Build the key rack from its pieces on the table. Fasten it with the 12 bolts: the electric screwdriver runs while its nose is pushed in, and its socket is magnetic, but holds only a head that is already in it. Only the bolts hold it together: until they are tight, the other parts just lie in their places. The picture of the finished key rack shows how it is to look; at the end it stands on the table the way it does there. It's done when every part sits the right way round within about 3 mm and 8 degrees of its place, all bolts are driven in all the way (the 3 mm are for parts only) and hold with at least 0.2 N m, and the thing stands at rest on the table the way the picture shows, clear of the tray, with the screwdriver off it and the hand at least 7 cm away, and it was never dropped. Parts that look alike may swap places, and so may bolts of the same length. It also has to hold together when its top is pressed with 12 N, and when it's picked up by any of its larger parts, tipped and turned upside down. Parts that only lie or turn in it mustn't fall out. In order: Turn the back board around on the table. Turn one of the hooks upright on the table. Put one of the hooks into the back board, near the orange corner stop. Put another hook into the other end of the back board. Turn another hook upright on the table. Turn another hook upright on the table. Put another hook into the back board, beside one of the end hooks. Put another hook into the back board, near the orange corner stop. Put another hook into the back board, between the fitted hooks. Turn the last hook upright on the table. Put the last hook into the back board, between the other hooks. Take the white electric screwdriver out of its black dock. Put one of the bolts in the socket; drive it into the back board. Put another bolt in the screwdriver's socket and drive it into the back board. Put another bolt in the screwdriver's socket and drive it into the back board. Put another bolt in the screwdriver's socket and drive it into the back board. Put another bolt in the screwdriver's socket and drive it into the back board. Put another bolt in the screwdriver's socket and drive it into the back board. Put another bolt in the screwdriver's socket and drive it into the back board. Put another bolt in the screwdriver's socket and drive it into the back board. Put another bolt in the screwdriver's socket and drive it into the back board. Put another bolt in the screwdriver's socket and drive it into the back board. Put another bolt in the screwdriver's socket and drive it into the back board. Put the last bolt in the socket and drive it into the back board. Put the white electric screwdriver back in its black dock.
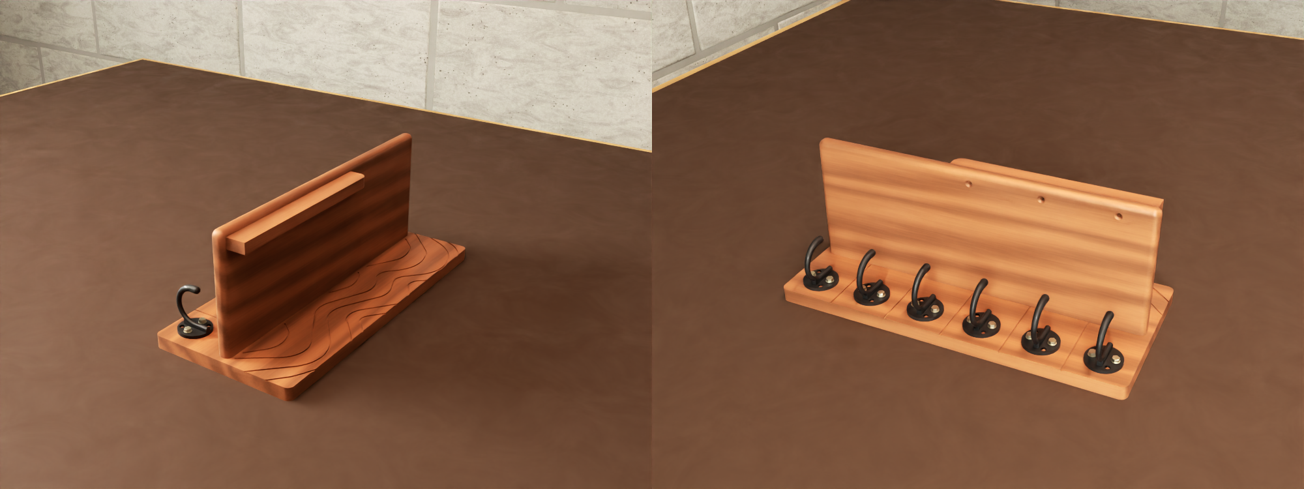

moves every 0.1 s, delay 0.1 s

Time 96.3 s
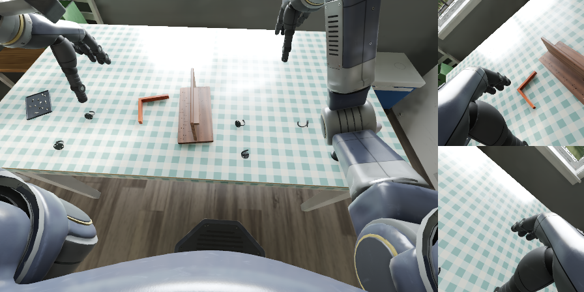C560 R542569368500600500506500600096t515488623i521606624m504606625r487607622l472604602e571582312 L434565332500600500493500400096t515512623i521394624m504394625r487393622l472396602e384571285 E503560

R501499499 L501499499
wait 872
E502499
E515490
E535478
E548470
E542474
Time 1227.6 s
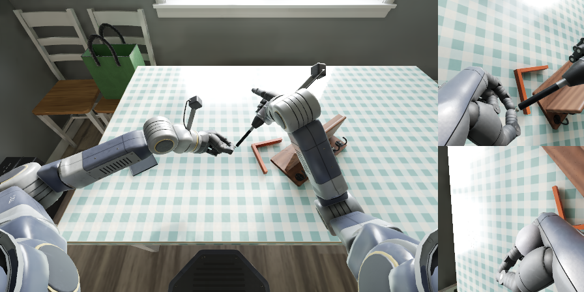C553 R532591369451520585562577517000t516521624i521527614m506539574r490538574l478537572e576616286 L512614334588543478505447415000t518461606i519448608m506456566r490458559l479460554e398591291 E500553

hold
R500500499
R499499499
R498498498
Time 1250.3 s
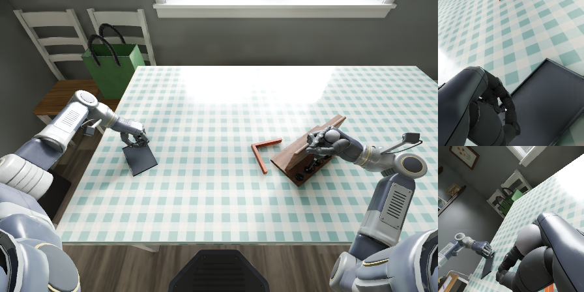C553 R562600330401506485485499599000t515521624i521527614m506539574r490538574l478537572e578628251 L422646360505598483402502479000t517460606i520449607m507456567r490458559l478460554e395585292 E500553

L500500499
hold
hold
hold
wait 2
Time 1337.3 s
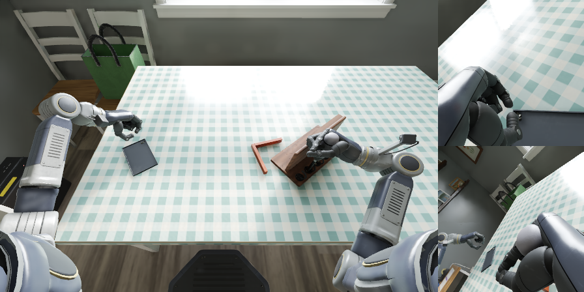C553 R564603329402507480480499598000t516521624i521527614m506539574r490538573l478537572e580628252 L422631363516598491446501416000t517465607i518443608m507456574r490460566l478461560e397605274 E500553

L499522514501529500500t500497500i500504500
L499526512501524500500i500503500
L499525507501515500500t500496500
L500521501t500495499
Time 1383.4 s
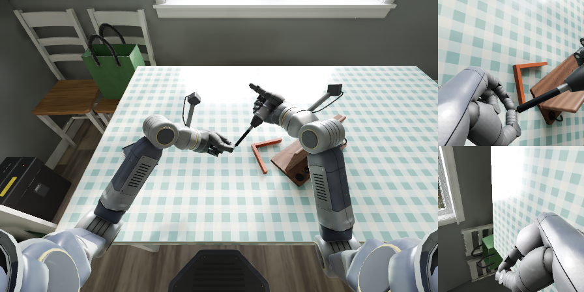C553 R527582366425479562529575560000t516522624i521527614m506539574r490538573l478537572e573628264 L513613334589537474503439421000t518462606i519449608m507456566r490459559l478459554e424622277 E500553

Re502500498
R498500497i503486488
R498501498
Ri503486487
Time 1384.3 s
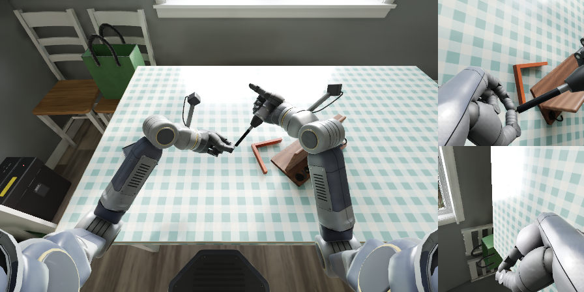C553 R527582366425479562529574560000t516522624i521527614m506539574r490538573l478537572e573628264 L513614334589537474503439421000t518462606i519449608m507456566r490459559l478459554e424622276 E500553

R501497500
R501497500
hold
hold
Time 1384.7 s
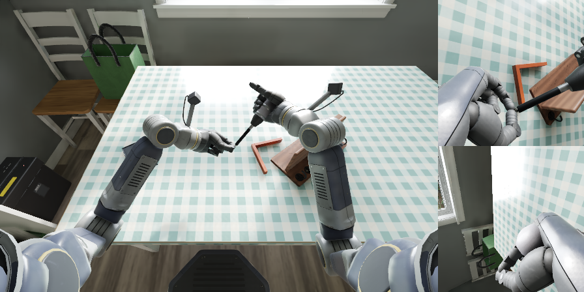C553 R527582366425479562529575560000t516522624i521527614m506539574r490538573l478537572e574627265 L513613334589537474502439421000t518462606i519449608m507456566r490459559l478459554e424622277 E500553

hold
hold
hold
hold
hold
hold
hold
hold
hold
Lt500497499i500502499
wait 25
Ri503485487
hold
Rt508526492
hold
hold
Ri504484486
hold
hold
hold
hold
hold
Ri504484485
hold
hold
Ri503485486
hold
hold
R500500499
R500501499
hold
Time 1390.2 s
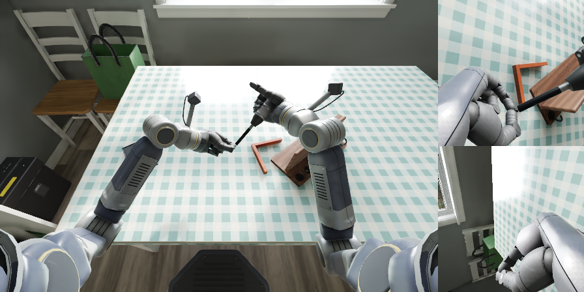C553 R527582366425478563529575560000t515522624i521527614m506539574r490538573l478537572e574627265 L513613334589537474503439421000t518462606i519449608m507456566r490459559l478459554e424622277 E500553

hold
R499499498
R499500497
R498500498
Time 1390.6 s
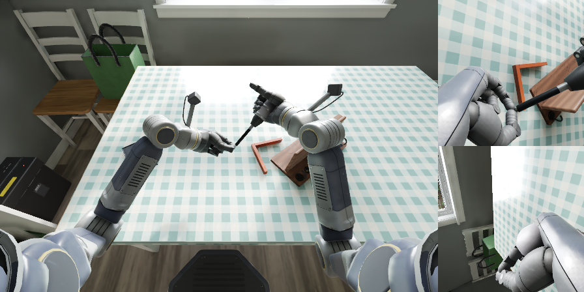C553 R527582366425478563529575560000t515522624i521527614m506539574r490538573l478537572e573628264 L513613334589537474503439421000t518462606i519449608m507456566r490459559l478459554e424622277 E500553

hold
R499498499 Lt501497498
hold
R500498498
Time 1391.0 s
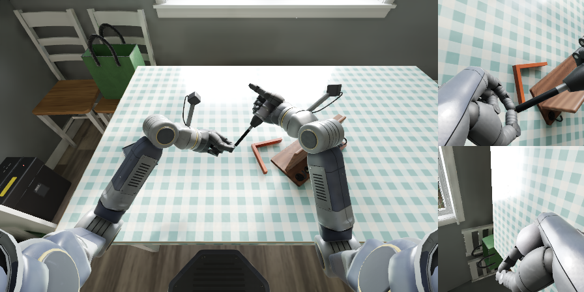C553 R527582366425479563529575560000t515522624i521527614m506539574r490538573l478537572e573628264 L513613334589537474503439421000t518462606i519449608m507456566r490459559l478459554e424622277 E500553

hold
hold
R500499499
R500499500
R499499500
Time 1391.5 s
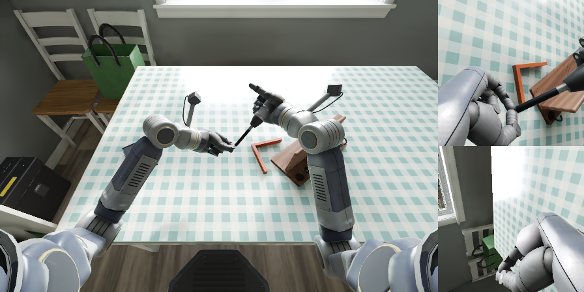C553 R527582366425478563529574560000t515522624i521527614m506539574r490538573l478537572e573628264 L513613334589537474503439421000t518462606i519449608m507456566r490459559l478459554e424622277 E500553

Rt509527492
R499498498
R499499498
R499499497501499501500
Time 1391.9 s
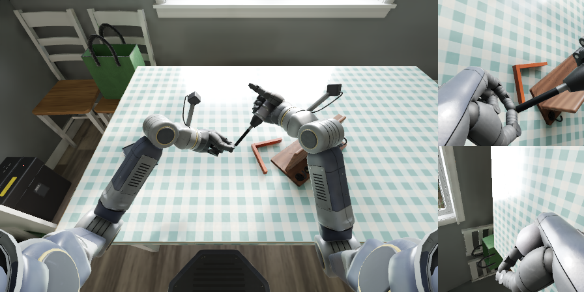C553 R527582366425479562529574560000t515522624i521527614m506539574r490538573l478537572e573628264 L513613334589537474503439421000t518462606i519449608m507456566r490459559l478459554e424622277 E500553

R498497496504495504500
R498498497502497502500e502501495
R500504500493507495500
R501504502490510493500 L500499499
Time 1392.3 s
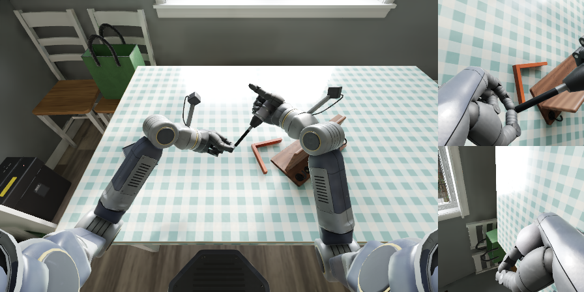C553 R526582365424476560526574563000t515522624i521527614m506539574r490538573l478537572e573628262 L513614334589537474503439421000t518462606i519449608m507456566r490459559l478459554e424622277 E500553

R499499500497502499500
R499496498503497503500
R501497498
R502497500500500501500
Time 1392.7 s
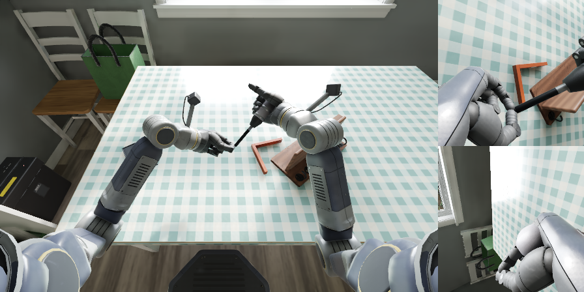C553 R527582366425479563530575560000t515522624i521527614m506539574r490538573l478537572e573627265 L513613334589537474503439421000t518462606i519449608m507456566r490459559l478459554e424622277 E500553

R502497501
R502497501 Li500502499
hold
R501498499500500500500
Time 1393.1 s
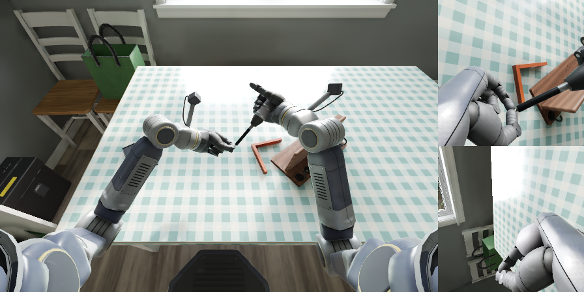C553 R527582366425479563529575560000t515522624i521527614m506539574r490538573l478537572e574627265 L513613334589537474503439421000t518462606i519449608m507456566r490459559l478459554e424622277 E500553

hold
hold
hold
hold
hold
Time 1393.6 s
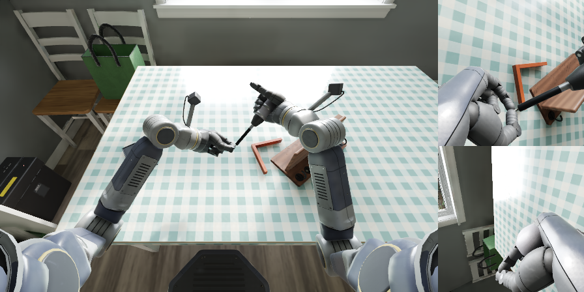C553 R528582366425478563529575560000t515522624i521527614m506539574r490538573l478537572e574627265 L513613334589537474503439421000t518462606i519449608m507456566r490459559l478459554e424622277 E500553

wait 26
Lt499497499
hold
Lt500497498
Ri503486487
hold
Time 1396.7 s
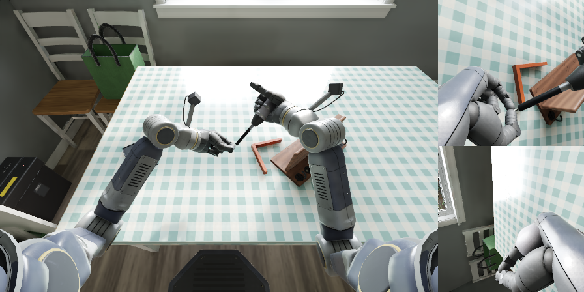C553 R528582366425478563529575560000t515521624i521527614m506539574r490538573l478537572e574627265 L513613334589537474503439421000t517461606i519449608m507456566r490459559l478459554e424622277 E500553

hold
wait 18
Li500501499
hold
hold
